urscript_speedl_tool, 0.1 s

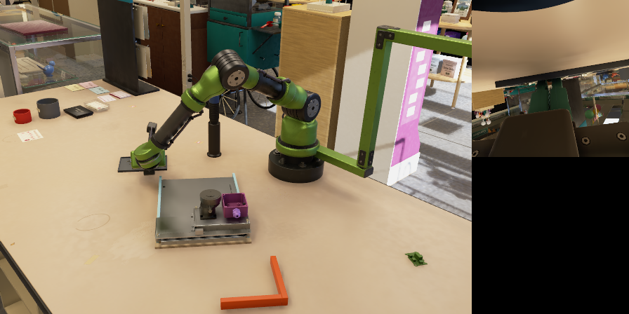R -256 637 1269, -17 52 84, -98 0 -20, 6. Camera 658, 1 44 90, 100 -2 0

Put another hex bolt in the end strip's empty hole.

speedl(in_tool([-0.003, -0.004, -0.004, 0.00, 0.00, 0.00]), a=5)
rq_move(254)
